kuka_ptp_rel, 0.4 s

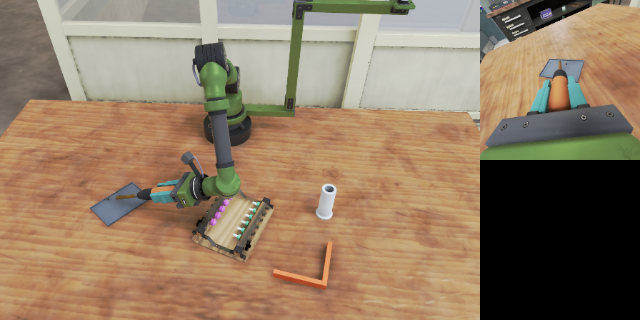R joints 4 45 12 101 -100 104 -57, 387 -155 88, -20 -89 -41, -96 26 -9, 32. Camera 1109 109 884, -74 -4 -68, -6 100 0

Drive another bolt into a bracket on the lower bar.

PTP_REL {A1 -0.04, A2 0.33, A3 -0.08, A4 -0.72, A5 0.01, A6 0.50, A7 16.01}
GRIP(14.8)
